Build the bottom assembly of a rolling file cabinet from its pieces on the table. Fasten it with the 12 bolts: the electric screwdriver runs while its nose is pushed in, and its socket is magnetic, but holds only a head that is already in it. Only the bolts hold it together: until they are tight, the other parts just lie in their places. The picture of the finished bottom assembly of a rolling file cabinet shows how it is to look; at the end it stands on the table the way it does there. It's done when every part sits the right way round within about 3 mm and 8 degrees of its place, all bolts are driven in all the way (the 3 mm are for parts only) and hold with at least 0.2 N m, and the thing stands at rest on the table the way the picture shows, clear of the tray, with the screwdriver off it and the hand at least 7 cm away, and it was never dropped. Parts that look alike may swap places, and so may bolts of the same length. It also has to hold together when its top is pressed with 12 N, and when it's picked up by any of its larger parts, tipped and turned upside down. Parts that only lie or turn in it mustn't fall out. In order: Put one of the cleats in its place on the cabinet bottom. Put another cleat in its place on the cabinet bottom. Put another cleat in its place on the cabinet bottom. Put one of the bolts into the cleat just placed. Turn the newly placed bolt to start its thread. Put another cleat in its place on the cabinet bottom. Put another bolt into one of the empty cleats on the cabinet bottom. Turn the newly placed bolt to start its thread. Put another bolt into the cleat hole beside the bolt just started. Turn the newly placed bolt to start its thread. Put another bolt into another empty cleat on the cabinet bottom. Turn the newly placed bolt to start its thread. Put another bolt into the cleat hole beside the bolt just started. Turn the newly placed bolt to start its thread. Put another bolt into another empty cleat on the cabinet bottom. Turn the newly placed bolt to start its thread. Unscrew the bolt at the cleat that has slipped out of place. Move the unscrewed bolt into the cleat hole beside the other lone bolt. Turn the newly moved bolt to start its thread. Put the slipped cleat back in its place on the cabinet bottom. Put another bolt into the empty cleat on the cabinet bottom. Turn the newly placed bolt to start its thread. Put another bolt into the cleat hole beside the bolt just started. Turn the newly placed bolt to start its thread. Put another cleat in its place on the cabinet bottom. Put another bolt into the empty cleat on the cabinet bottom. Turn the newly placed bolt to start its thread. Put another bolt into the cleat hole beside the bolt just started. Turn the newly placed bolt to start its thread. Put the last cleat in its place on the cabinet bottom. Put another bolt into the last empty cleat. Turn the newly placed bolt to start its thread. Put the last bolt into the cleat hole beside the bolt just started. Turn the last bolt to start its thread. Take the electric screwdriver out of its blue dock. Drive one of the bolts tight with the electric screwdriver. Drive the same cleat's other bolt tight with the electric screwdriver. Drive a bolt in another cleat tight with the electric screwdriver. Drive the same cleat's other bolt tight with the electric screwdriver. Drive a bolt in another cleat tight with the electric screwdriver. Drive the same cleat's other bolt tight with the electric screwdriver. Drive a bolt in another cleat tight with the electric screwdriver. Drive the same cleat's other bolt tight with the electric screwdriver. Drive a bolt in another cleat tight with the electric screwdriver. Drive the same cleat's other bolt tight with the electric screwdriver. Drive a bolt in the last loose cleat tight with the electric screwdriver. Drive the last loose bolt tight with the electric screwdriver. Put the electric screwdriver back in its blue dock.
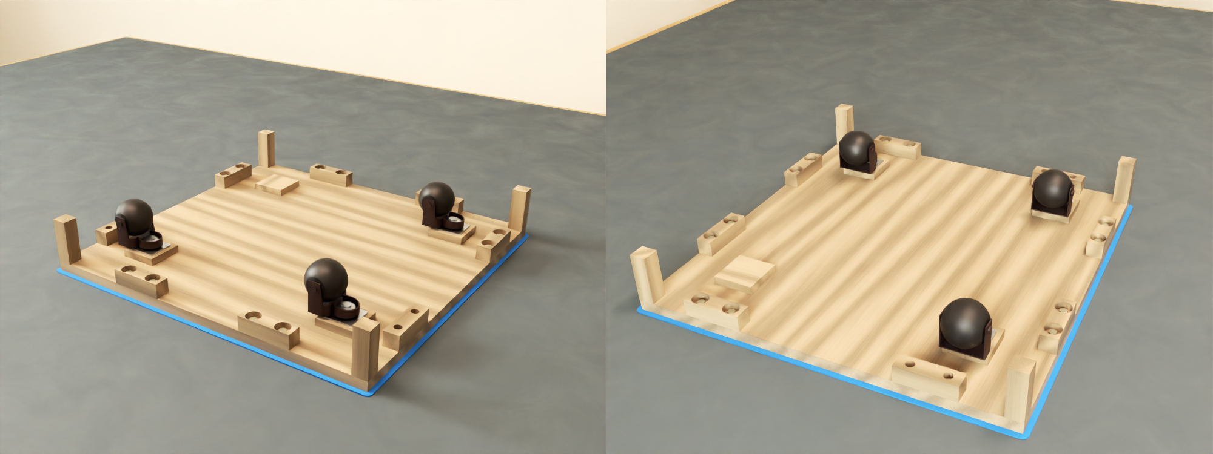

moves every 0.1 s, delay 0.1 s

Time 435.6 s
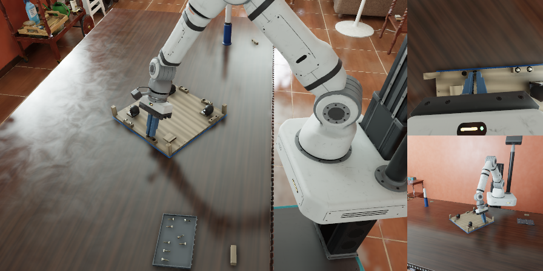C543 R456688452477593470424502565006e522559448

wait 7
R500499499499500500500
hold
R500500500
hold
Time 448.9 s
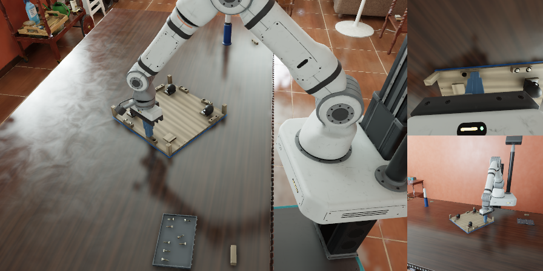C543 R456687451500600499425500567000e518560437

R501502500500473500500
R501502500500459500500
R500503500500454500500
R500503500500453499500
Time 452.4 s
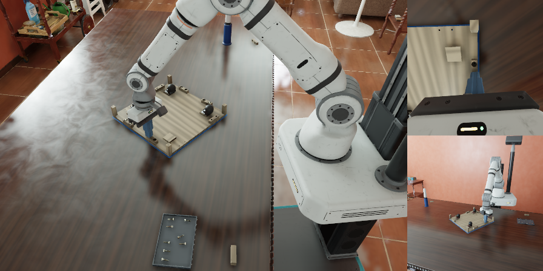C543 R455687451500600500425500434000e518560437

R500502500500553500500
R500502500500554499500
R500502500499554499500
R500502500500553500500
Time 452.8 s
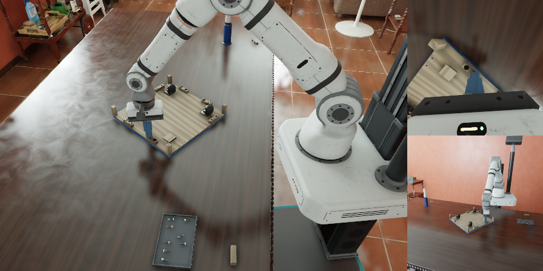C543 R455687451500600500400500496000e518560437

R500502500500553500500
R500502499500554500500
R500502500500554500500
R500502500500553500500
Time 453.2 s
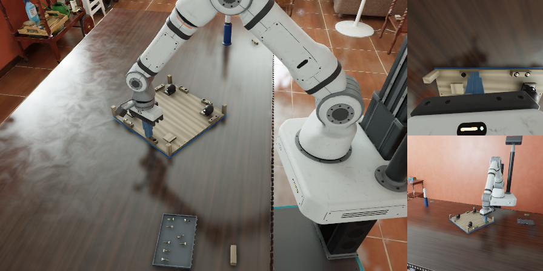C543 R455687451500600500433500574000e518560437

R501502500500553500500
R501502500500553500500
R500502499500554500500
R500502499500554500500
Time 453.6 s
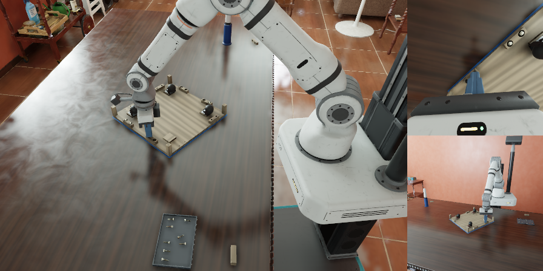C543 R456687450499600500494500600000e518560437

R500502500499553500500
R500502500499553500500
R500502500500554500500
R501502500500553500500
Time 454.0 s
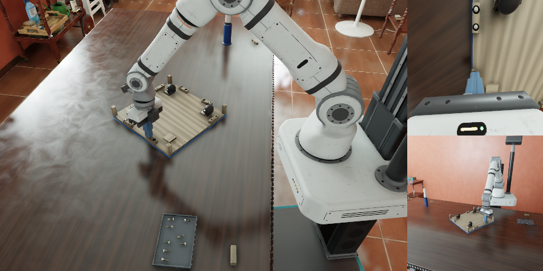C543 R455687450499600499566501575000e518560437

R501502500500553500500
R500502500500554500500
R500502500500554500500
R501502500499553500500
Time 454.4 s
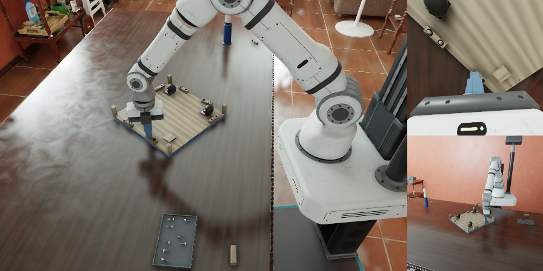C543 R455687450499600500600501497000e518560437

R501502500499553500500
R500502500500553500500
R500502500500553500500
R500502500500554500500
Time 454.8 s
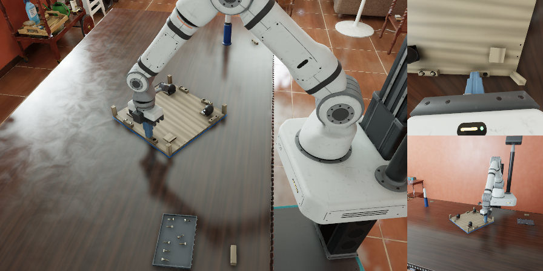C543 R455687450499600500570501428000e518560437

R500502500500554500500
R500502500500553499500
R500502500500540499500
R500502500500519500500
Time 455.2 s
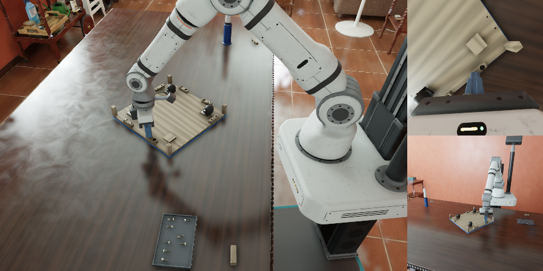C543 R455687450500600500506500400000e518561437

hold
hold
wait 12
R500500501
R500499501500500500514
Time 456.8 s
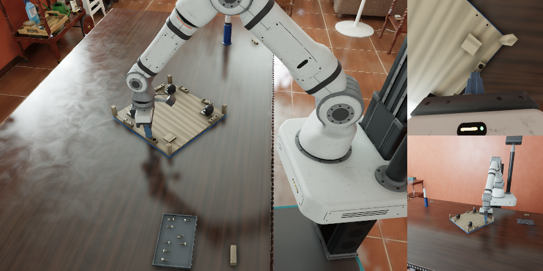C543 R455687450499600501502501400000e518560437

hold
R501499500
hold
R500499500
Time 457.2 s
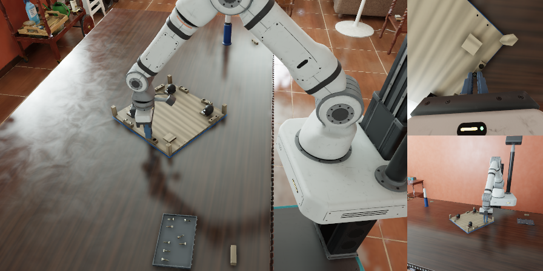C543 R455687450500600501502501400014e518560437

hold
R500500500
R500502500
R500503500
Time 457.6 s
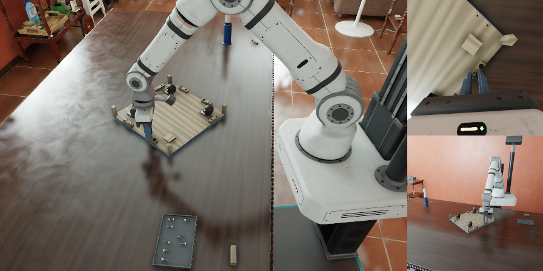C543 R455687450499600501502501400014e518560437

hold
hold
R500500500500500500495
hold
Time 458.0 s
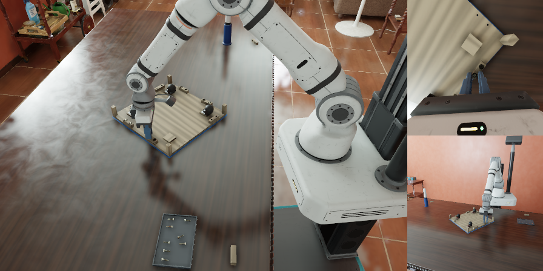C543 R455688450500600501502501400014e517561437

R500500499500500500495
R500500499500500500497
hold
hold
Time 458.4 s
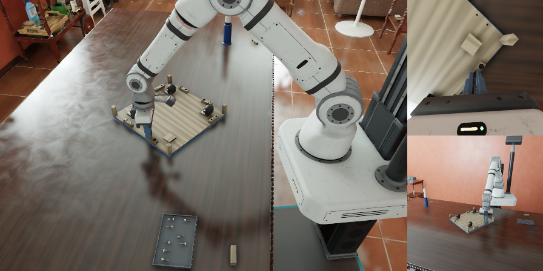C543 R454688450500600501502501400005e517561437

hold
R500500500500500500497
hold
hold
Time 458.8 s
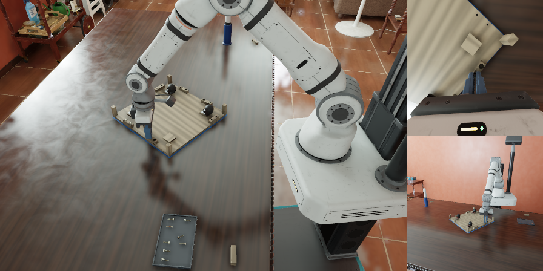C543 R454688450500600501502501400005e517561437

R500500500500500500504
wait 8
R500499500
hold
R500498501
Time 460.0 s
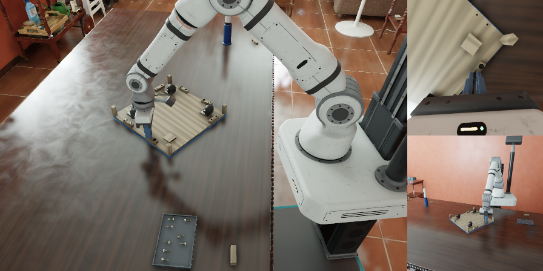C543 R454688450500600501502501400005e517561437

hold
R501498500
hold
hold
